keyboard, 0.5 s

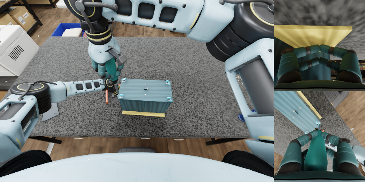R -92 299 266, 0 100 3, -71 2 -70, 6, tips 22 -11 128, 19 11 129, -19 4 126, -19 -8 127. L -20 658 339, 67 74 -5, 7 1 100, 0, tips 19 6 108, 19 -5 107, -19 -6 108, -19 6 108. Base. Head 0 58. Camera 1438, 0 85 53, 100 0 0

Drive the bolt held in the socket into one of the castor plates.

R> d2 f16 s2 l1 x6
